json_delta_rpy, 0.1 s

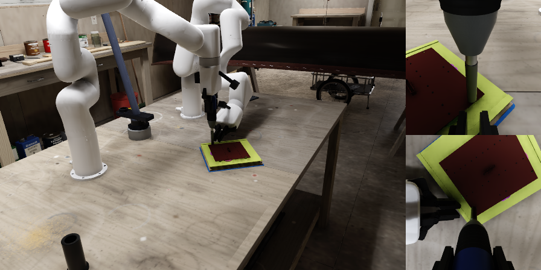R 355 29 188, 0 0 -100, 14 -99 0, 36. L 354 83 43, 0 -90 -44, -100 0 0, 12. Camera 950 -951 555, -50 77 -39, 85 53 -4

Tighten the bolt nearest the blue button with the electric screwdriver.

{"right": {"grip": 0.23}}
